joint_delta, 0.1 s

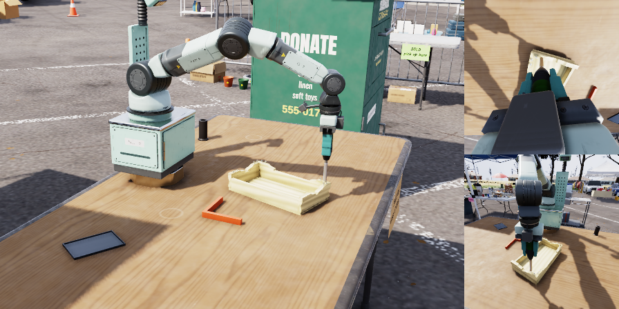R joints 9 60 31 67 -31 61 15, 614 46 187, 0 0 -100, 16 -99 0, 33. Camera 987 -1631 770, -37 87 -34, 92 39 2

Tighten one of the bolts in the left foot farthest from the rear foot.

R501499499507500495502467
